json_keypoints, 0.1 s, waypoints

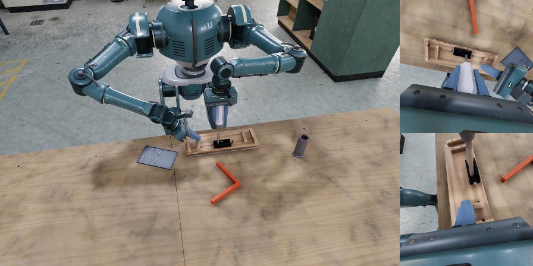R 397 -36 54, 1 68 -74, 100 0 1, 0. L 425 49 181, 0 0 -100, 0 -100 0, 29. Base. Camera 1138 -128 819, -70 10 -70, 16 99 -2
{"right": {"points": [395.9, -116.8, 142.3, 386.9, -35.6, 53.8, 406.9, -35.7, 54.0]}, "left": {"points": [425.3, 49.4, 300.8, 425.5, 24.4, 180.8, 425.4, 73.6, 180.7]}, "base": [0.0, 0.0, 0.000]}

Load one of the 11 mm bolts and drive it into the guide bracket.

{"right": {"points": [396.3, -115.4, 141.8, 386.2, -35.5, 52.3, 406.2, -35.5, 52.3]}, "left": {"points": [425.2, 50.1, 296.4, 425.3, 38.9, 176.5, 425.3, 59.3, 176.4]}, "base": [0.0, -0.3, 0.000]}
